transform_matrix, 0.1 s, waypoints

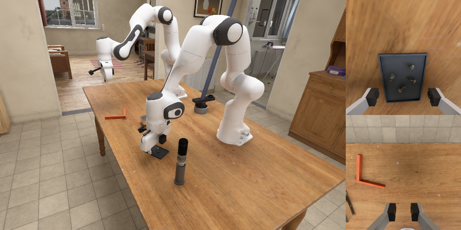R 600 -329 200, 0 0 -100, 0 -100 0, 24. L 514 299 35, -6 -3 -100, -89 -46 7, 80. Camera 879 1028 630, -47 -76 -45, -87 50 6
right matrix: 1.000 -0.001 0.004 0.600 -0.001 -1.000 -0.002 -0.329 0.004 0.002 -1.000 0.200; gripper: 0.024
left matrix: 0.457 -0.888 -0.059 0.514 -0.890 -0.456 -0.028 0.299 -0.002 0.066 -0.998 0.035; gripper: 0.080

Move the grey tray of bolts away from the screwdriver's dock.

right matrix: 1.000 0.002 0.005 0.600 0.002 -1.000 0.013 -0.329 0.005 -0.013 -1.000 0.200
left matrix: 0.458 -0.887 -0.055 0.513 -0.889 -0.456 -0.031 0.298 0.002 0.063 -0.998 0.019
